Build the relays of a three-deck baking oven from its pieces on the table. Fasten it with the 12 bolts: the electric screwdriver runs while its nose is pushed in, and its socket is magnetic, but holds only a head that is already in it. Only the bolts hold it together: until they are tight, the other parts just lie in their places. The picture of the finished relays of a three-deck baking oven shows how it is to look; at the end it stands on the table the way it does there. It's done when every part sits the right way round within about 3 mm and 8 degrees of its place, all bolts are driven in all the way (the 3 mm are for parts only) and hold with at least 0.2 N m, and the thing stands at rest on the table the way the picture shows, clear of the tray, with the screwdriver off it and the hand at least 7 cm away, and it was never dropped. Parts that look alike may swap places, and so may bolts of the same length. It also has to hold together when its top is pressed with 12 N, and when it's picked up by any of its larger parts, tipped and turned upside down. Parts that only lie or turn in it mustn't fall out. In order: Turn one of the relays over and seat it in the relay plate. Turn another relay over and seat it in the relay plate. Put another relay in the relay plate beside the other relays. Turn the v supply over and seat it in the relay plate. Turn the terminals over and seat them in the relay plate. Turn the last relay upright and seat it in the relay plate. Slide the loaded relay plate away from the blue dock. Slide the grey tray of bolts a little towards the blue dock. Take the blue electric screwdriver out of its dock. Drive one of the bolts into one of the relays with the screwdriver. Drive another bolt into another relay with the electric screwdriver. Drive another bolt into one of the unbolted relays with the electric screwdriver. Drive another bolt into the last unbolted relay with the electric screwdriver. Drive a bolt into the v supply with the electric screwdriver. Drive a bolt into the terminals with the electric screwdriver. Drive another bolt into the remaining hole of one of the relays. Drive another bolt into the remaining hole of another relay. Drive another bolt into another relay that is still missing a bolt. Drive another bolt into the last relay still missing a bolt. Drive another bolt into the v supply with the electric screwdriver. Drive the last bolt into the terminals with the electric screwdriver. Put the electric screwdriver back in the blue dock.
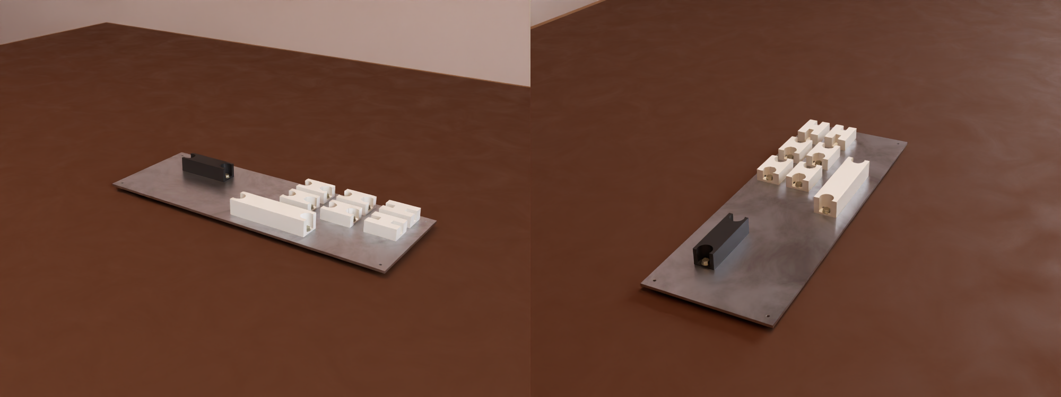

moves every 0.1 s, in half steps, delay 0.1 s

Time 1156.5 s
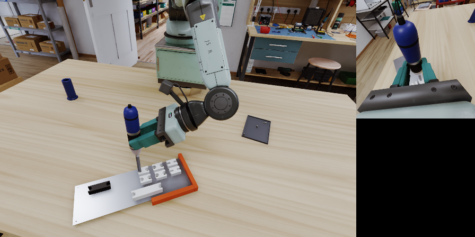C538 R475584335412548498498500600033e508499391

R500504500
R500506500
R500508500
R500508500
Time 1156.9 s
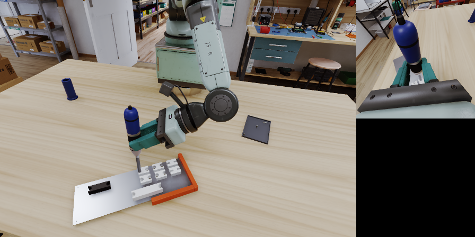C538 R475585335412548498498500600033e508499391

hold
hold
hold
hold
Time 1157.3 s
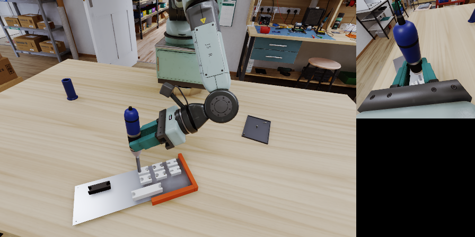C538 R475586335412548498498500600033e509500391

hold
hold
hold
hold
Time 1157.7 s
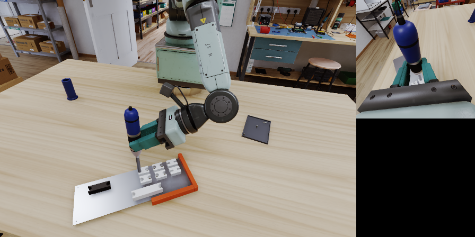C538 R475586335412548498498500600033e509500391

hold
hold
R499506502
hold
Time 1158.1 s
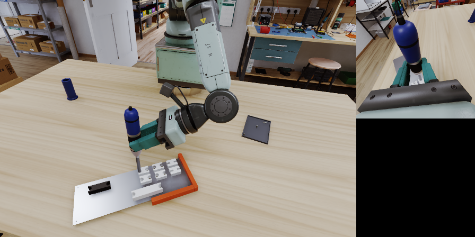C538 R475586335412548498498500600033e509500391

hold
R499500498
R501500498
R502500499
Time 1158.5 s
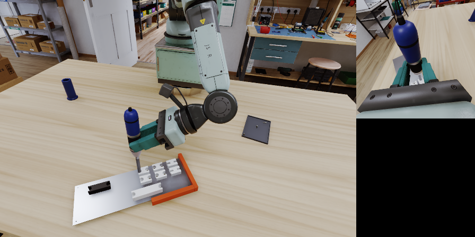C538 R475586335412548498498500600033e508500391

R502498501
R501498502
hold
hold
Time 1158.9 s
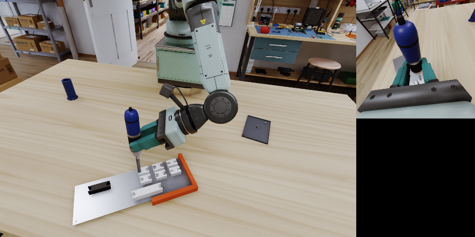C538 R475586335412548498498500600033e508500391

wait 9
R502502499
R502504499
R500506500
R500508500
